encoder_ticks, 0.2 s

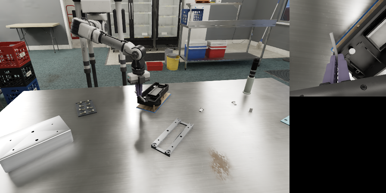R joints 14 98 -109 80 102 -73 43, 781 241 83, 0 0 -100, -35 94 0, 4. Torso joints 647. Base. Camera 1630 177 520, -88 10 -47, 12 99 -1
2202,3162,808,2957,3204,1214,2535,4,647,0,0,2048

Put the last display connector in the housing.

2195,3168,812,2961,3208,1210,2580,0,647,0,0,2048
